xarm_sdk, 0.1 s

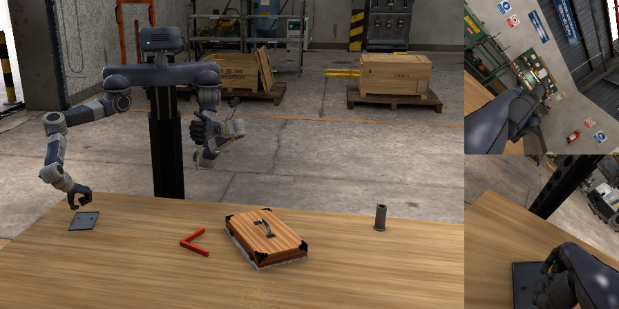R 419 -375 49, -1 2 -100, -76 65 2, 4, tips 18 33 106, 18 60 108, 7 43 74, -10 40 66, -21 39 60. L 540 62 428, -17 -97 17, -98 15 -11, 0, tips 64 -96 80, 22 -35 71, 5 -34 72, -11 -32 71, -29 -45 76. Base. Camera 2255 -41 946, -92 15 -35, 17 99 -1
right.set_servo_cartesian([418.8, -375.3, 48.8, 178.8, 0.7, -130.7])
right.set_gripper_position(31)
right.move_thumb(17.7, 33.3, 106.3)
right.move_index(18.0, 60.5, 108.3)
right.move_middle(6.5, 43.2, 74.3)
right.move_ring(-10.1, 39.9, 66.1)
right.move_little(-20.9, 38.7, 59.5)
left.set_servo_cartesian([540.0, 61.6, 427.5, -33.2, -78.0, 114.0])
left.set_gripper_position(0)
left.move_thumb(64.4, -95.9, 79.6)
left.move_index(21.9, -35.3, 71.3)
left.move_middle(4.9, -34.0, 72.2)
left.move_ring(-10.9, -32.4, 71.3)
left.move_little(-28.6, -44.8, 75.8)
base.move(0.0, 0.0, 0.0)

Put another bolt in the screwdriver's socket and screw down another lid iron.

right.set_servo_cartesian([424.3, -382.8, 48.2, 177.7, -0.2, -128.2])
right.set_gripper_position(30)
right.move_thumb(17.6, 33.7, 106.2)
right.move_index(18.0, 60.0, 108.1)
right.move_ring(-10.1, 39.9, 66.0)
right.move_little(-21.2, 39.1, 59.3)
left.set_servo_cartesian([538.9, 56.8, 429.8, -33.9, -78.2, 114.7])
left.move_thumb(64.3, -96.1, 79.6)
left.move_index(21.8, -37.3, 65.4)
left.move_middle(4.9, -37.3, 64.5)
left.move_ring(-11.3, -35.5, 65.4)
left.move_little(-28.7, -44.9, 73.8)
base.move(0.2, 0.2, 0.0)
